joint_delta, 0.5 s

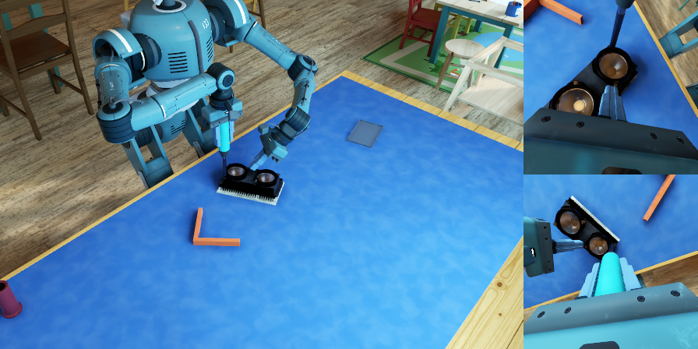R joints 89 36 -84 120 -89 95 -87, 364 -103 196, 1 0 -100, -16 -99 0, 33. L joints 59 24 -72 85 99 -77 109, 406 -16 68, -36 -53 -77, -83 55 0, 0. Torso joints 363. Base. Camera 1230 -883 1056, -51 56 -65, 73 68 2

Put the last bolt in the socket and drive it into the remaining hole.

R496503498500496496497467 L498498497497497501499500 B500500500
